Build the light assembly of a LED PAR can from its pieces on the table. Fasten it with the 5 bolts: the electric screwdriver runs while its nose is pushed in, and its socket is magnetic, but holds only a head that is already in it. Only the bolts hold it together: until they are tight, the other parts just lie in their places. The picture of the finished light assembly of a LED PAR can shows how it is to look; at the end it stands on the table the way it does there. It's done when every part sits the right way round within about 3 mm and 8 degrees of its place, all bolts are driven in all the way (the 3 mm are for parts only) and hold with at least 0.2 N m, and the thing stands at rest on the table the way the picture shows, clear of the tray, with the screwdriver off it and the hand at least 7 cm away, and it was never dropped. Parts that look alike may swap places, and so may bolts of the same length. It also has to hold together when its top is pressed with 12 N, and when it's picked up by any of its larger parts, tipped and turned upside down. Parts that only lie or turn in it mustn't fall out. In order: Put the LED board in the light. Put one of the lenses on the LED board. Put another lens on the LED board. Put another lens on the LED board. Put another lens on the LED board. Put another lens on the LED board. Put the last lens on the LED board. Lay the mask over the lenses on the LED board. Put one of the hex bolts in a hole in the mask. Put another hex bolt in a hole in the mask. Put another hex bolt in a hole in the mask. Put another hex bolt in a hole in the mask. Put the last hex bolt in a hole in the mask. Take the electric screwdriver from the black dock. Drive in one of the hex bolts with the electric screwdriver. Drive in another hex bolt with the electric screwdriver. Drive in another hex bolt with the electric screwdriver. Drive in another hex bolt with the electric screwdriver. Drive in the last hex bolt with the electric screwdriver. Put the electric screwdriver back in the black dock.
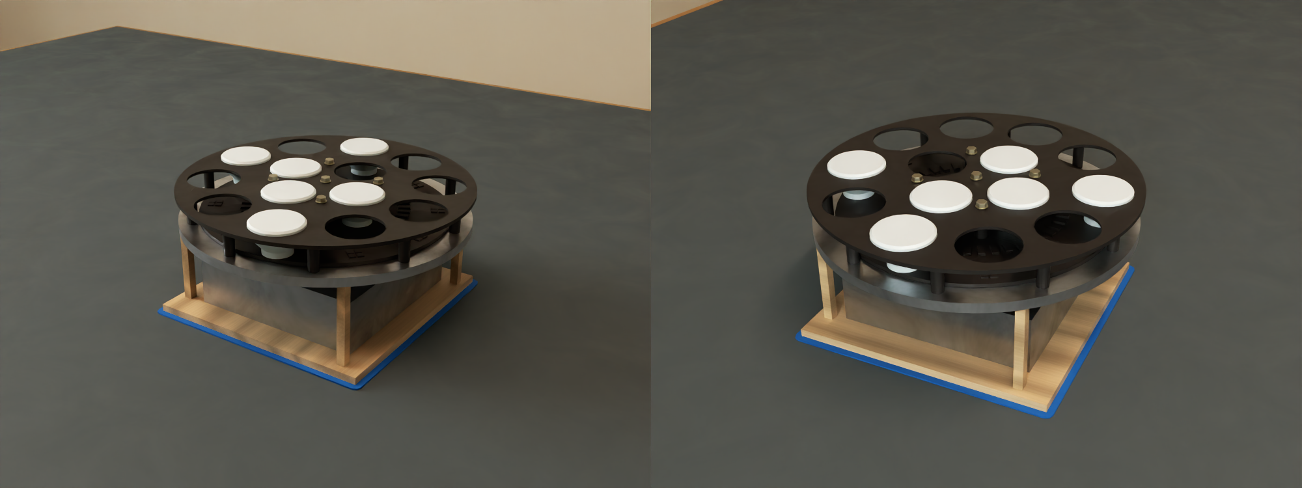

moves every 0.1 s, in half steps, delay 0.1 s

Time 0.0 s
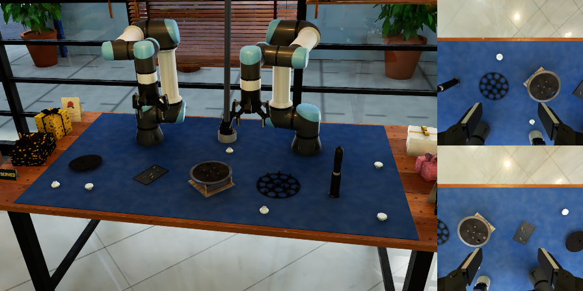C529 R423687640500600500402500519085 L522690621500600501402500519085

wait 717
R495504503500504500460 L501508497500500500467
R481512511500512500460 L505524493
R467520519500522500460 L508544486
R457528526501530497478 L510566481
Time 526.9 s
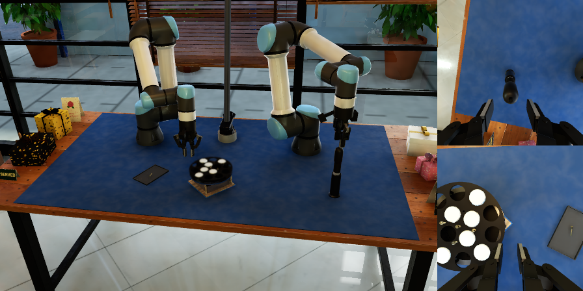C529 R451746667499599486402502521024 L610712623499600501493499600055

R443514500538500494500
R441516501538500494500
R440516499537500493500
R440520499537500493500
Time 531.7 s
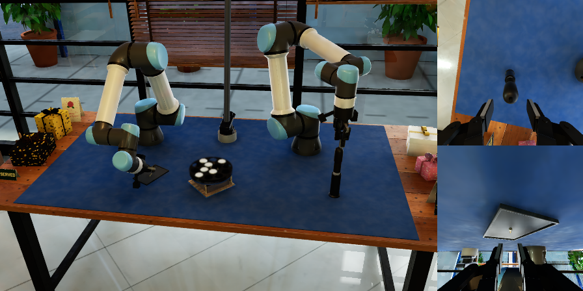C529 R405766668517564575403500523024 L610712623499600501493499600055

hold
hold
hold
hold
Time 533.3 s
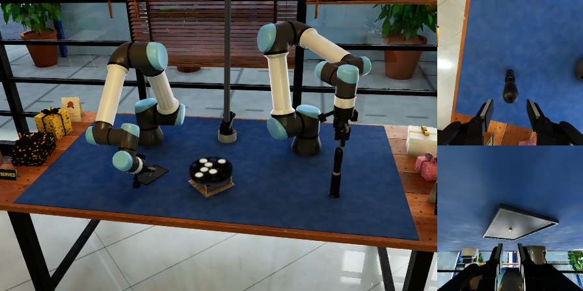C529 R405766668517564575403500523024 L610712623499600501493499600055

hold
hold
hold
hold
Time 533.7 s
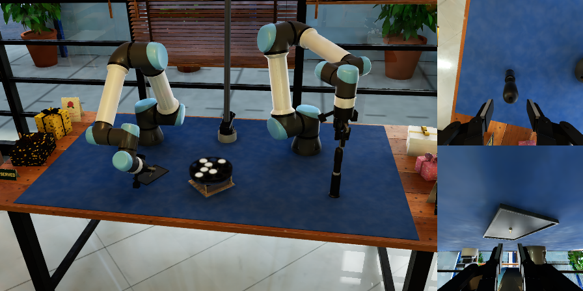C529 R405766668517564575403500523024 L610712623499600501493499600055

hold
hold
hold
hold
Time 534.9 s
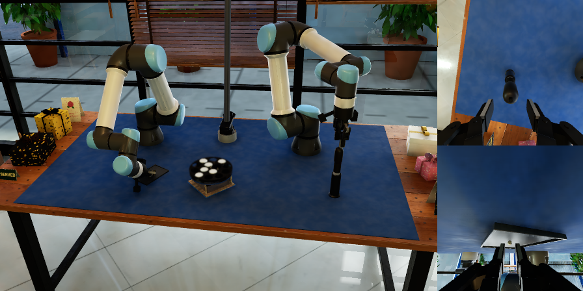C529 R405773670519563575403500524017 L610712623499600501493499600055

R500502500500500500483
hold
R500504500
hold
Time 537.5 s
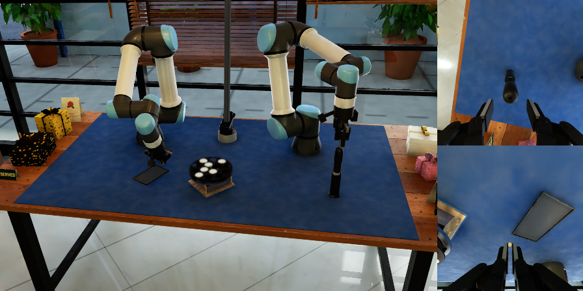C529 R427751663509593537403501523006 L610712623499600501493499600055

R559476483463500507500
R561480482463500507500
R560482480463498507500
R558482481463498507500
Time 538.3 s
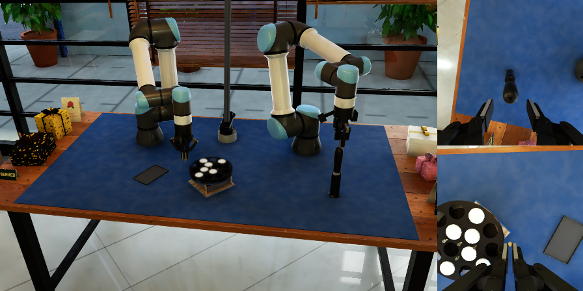C529 R454742655497598482402500521006 L610712623499600501493499600055

R568502482463498507500
R569504479463498507500
R563508478463498507500
R553514479465498508500
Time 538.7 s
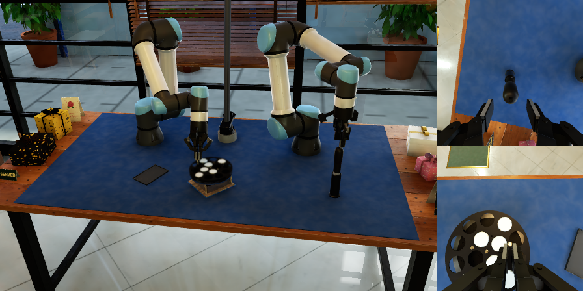C529 R467742651492591459402500519006 L610712623499600501493499600055

R536522487475500505500
R517526493488500502500
R505522497
hold
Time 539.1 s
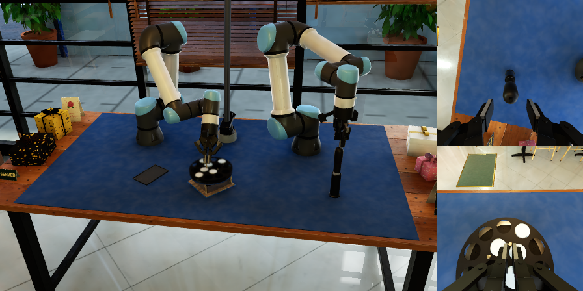C529 R476746649489582444402500519006 L610712623499600501493499600055

hold
hold
R499502498
hold
hold
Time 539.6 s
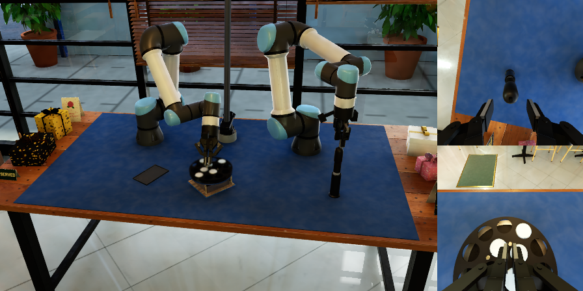C529 R476747648489582443402500519006 L610712623499600501493499600055

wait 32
R500502500497500499500
R500506500490500499500
R500508500488500500500
R500506500493500499500
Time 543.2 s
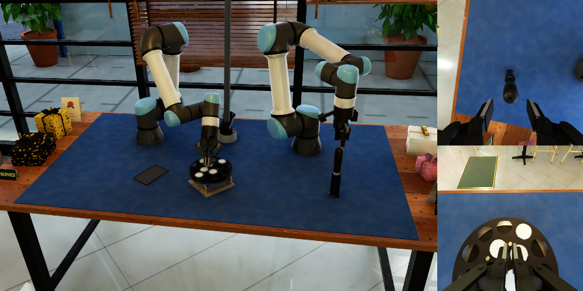C529 R476748648490580441402501519006 L610712623499600501493499600055

R500506500
hold
R500504500
R500506500
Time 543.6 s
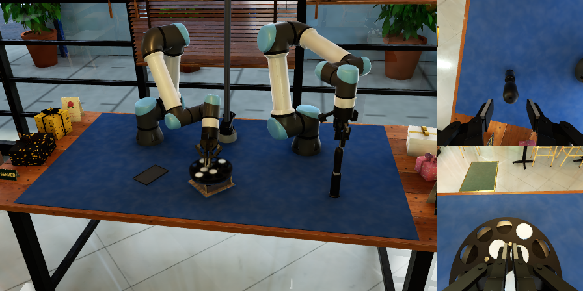C529 R476749648490578439402502519006 L610712623499600501493499600055

R500506500
R500506500
hold
R500504500
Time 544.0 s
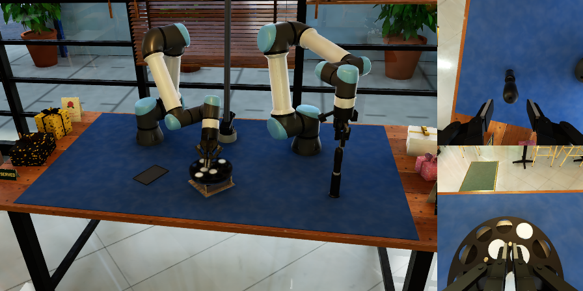C529 R476750648490578439402502519006 L610712623499600501493499600055

R500504500
R500506500
hold
hold
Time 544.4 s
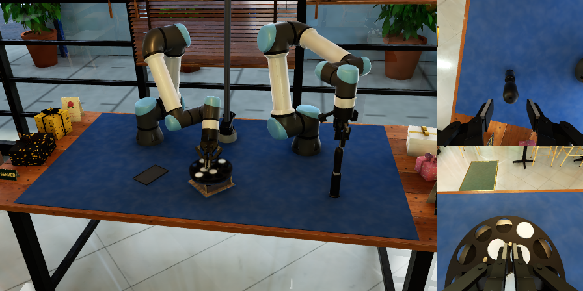C529 R476752648490578439402502519006 L610712623499600501493499600055

hold
hold
hold
hold
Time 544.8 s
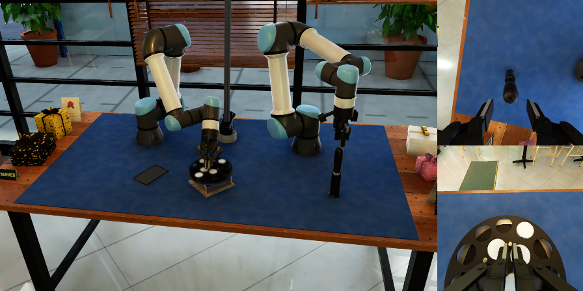C529 R476751648490578439402502519006 L610712623499600501493499600055

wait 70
R500500500500500500515
R500500500500500500509
hold
hold
R500496500 L500506500
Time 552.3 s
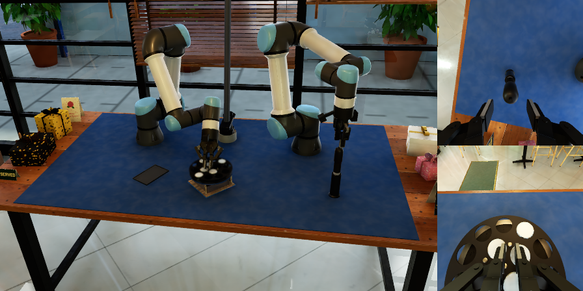C529 R476751648490578439402502519015 L610712623499600501493499600055

R501480502 L503522501
R501466506 L503540501
R501466506 L503552501
R500474504 L502558499
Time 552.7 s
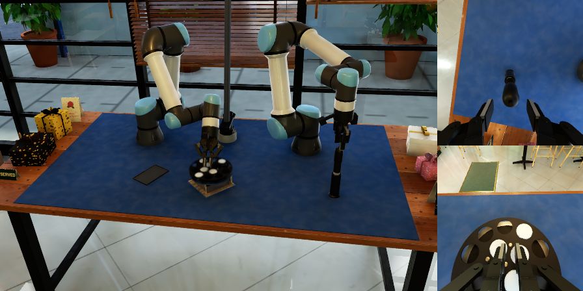C529 R476747649490578438402502519015 L611718623499600501493499600055

R501486502 L502558499
L500554500
L501542502
L500528500
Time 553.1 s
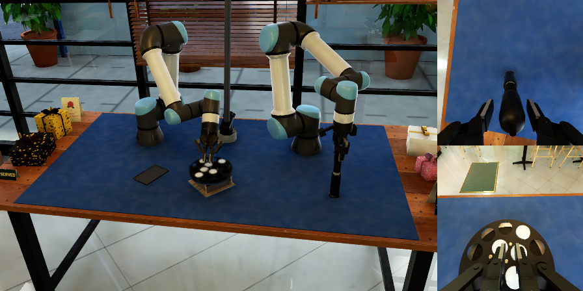C529 R476744649490578439402502519015 L611731623499600502493498600055

L500514500
L500504500500500500460
L498502501500500500460
L498502501500500500460
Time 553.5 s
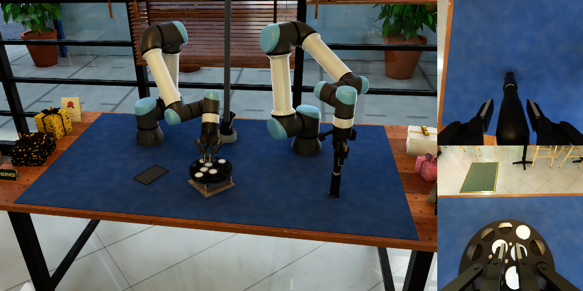C529 R476744649490578439402502519015 L611733623499600501493499600053

L500504500498500501490
L500502500498500501490
L499502498500500500490
hold
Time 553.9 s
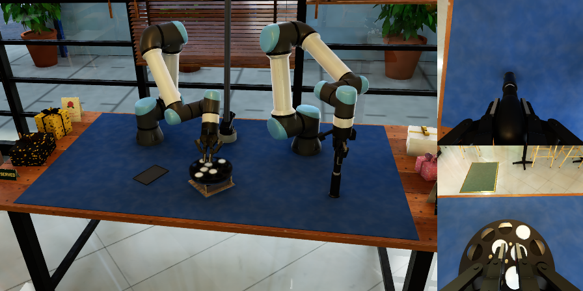C529 R476744649490578439402502519015 L611733623499600501493499600034

hold
hold
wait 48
R490500503502500499537 L500492500
R474498508506500499500 L502474499
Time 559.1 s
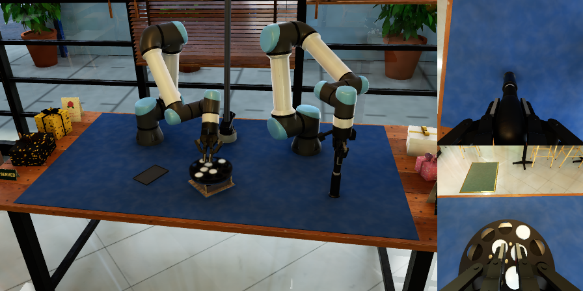C529 R476744649490578439402502519015 L611733623499600502493498600034

R454494512512500498500 L502446499
R434490517519500496500 L502420499
R418488521521500497500 L500406500
R411486521524500498500 L500400500
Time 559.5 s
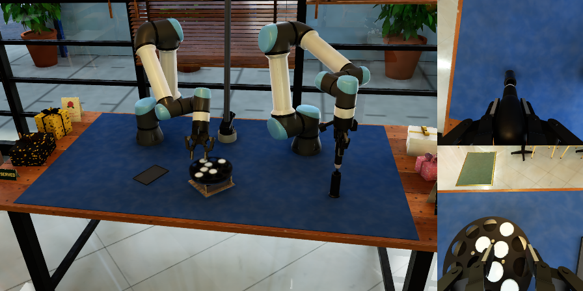C529 R464743652492584447402502519052 L611720623499600501493499600034

R408486520526500497500 L497400499
R408484520526500497500 L492402502
R406486521526500497500 L471418505
R409486522526500497500 L438444512
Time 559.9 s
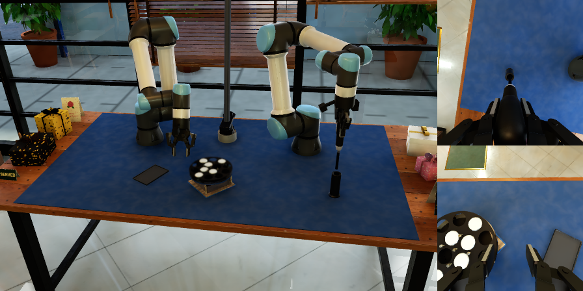C529 R441739658495594465402501518052 L608697624499600501493499600034

R412486522526500497500 L416470518
R411484521524502498500 L405492519
R409484517524502498500 L402504518
R407488518526500497500 L401506517
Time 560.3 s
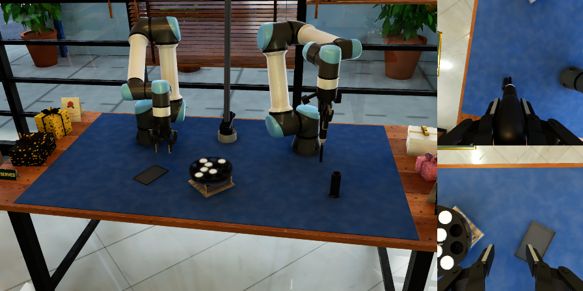C529 R424737662497598480402501519052 L591694627500600502493498600034

R413490517524500498500 L401508517
R427490514521500500500 L404510517
R445490513516500500500 L403510520
R460492511512500500500 L404508522
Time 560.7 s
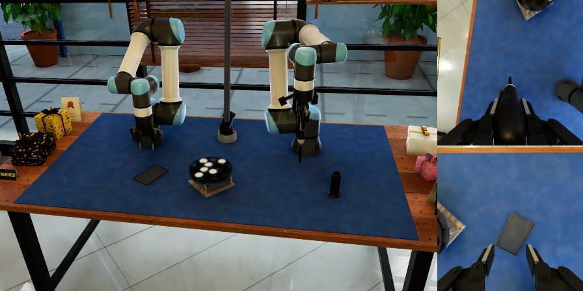C529 R406734666500600496402501519052 L568697632500600502493498600034

R476494507507500501500 L405508524
R489498501 L406508525
L405508524
L403510520
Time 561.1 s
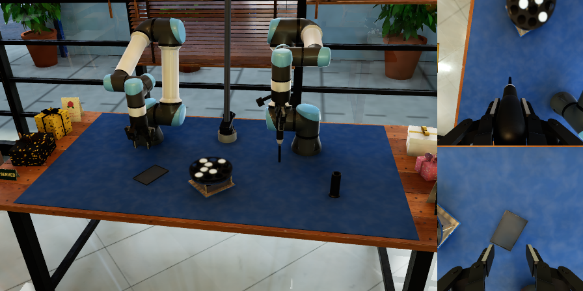C529 R403734667500600499402500519052 L547699637501600502493498600034

L401510517
L401506519
L401506519
L402508518
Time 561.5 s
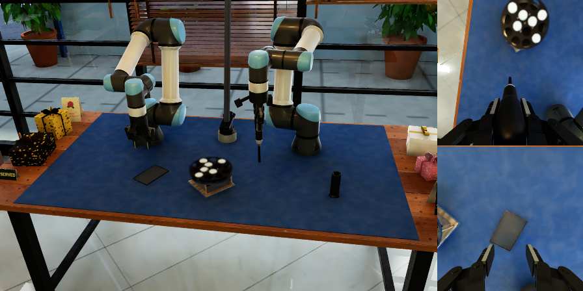C529 R403734667500600500402500519052 L528701641501600502493498600034

L403510516
L402508514
L400506515
L403506516
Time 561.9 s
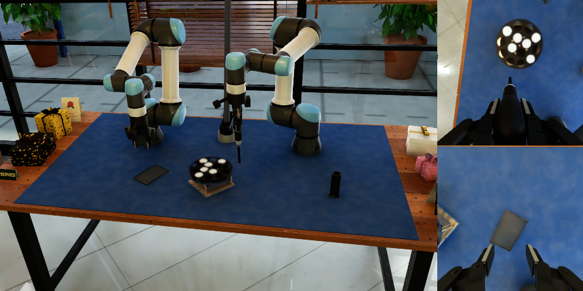C529 R403734667499600500402500519052 L504703645501600502493498600034

L412506515
L426506515
L444510511
L466518505
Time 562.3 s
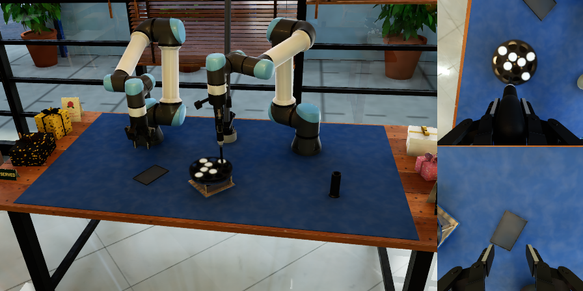C529 R403734666499600500402500519052 L489704648501600502493498600034

L485516502
hold
hold
hold
hold
